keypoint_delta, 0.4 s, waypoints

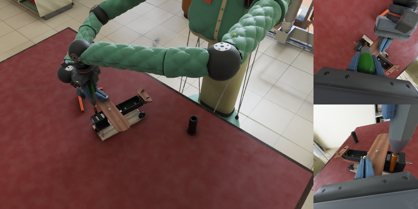R -237 921 870, 85 34 -41, -44 0 -90, 3. L -272 819 806, 1 100 0, 49 0 87, 33. Camera 1057, 0 74 67, 100 0 0

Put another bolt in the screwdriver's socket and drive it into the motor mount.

R498484510498497495502497503 L502423506493500486506500510
